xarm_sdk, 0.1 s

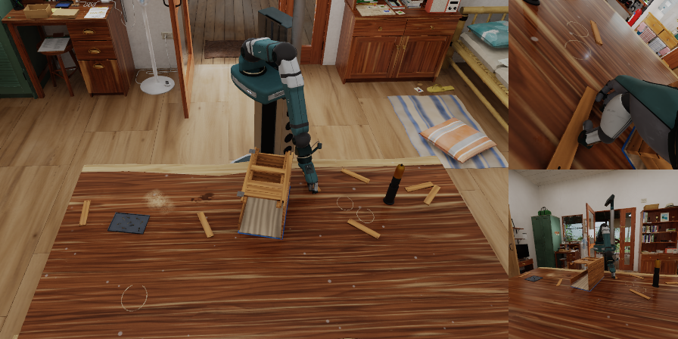R 157 595 0, -15 -10 -98, 36 92 -15, 29, tips 16 17 107, 16 78 107, 6 44 74. Base. Camera 1089 1455 1282, -42 -59 -69, -82 58 1
arm.set_servo_cartesian([156.9, 594.9, 0.1, -171.3, -6.0, 157.8])
arm.set_gripper_position(257)
arm.move_thumb(16.0, 16.6, 106.7)
arm.move_index(16.3, 77.5, 107.4)
arm.move_middle(6.3, 43.7, 74.0)
base.move(0.0, 0.0, 0.0)

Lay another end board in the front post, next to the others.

arm.set_servo_cartesian([128.1, 601.6, 1.2, -171.3, -5.9, 160.7])
arm.set_gripper_position(254)
arm.move_thumb(16.4, 16.0, 106.3)
arm.move_index(16.3, 77.6, 107.4)
arm.move_middle(6.3, 43.3, 73.4)
